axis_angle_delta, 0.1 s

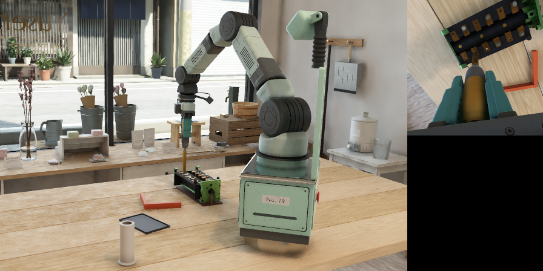R 408 -380 236, 1 -1 -100, -46 89 -1, 30. Camera -153 1513 623, 25 -95 -20, -97 -26 3

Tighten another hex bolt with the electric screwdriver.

position: -0.1 0.0 0.0; rotation: 0.78 0.62 -0.01 0.6; gripper: 2.0
